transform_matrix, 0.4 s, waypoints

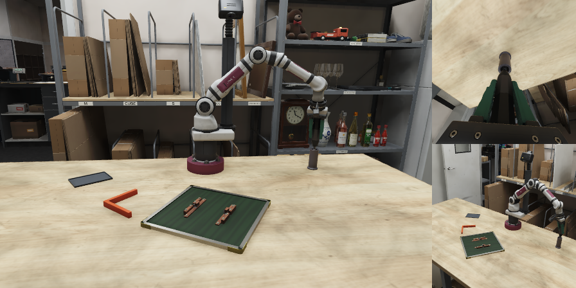R 42 501 918, -24 17 -95, -57 -82 0, 33. Camera 1264 -126 1212, -96 13 -25, 13 99 2
matrix: 0.785 -0.569 -0.245 0.042 -0.543 -0.823 0.168 0.501 -0.297 0.001 -0.955 0.918; gripper: 0.033

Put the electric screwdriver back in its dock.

matrix: 0.785 -0.569 -0.245 0.042 -0.543 -0.822 0.170 0.501 -0.298 0.000 -0.955 0.901; gripper: 0.001
